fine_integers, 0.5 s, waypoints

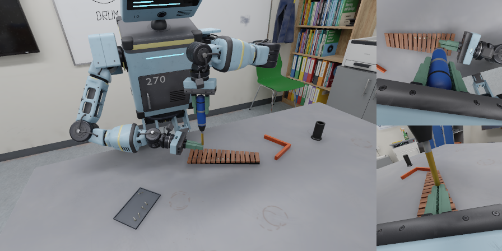R 404 54 89, 50 86 -14, 86 -50 0, 2. L 410 61 260, 0 0 -100, -57 -82 0, 34. Base. Camera 1058 -186 585, -84 25 -49, 32 95 -7
40379,5364,8886,-17129,-9818,-14917,184,41025,6087,26049,-29961,9344,77,3354,0,0,0

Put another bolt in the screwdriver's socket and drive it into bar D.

40309,5326,8849,-17137,-9834,-14910,1483,40977,6062,26169,-30123,9333,-74,1984,-8,-2,0
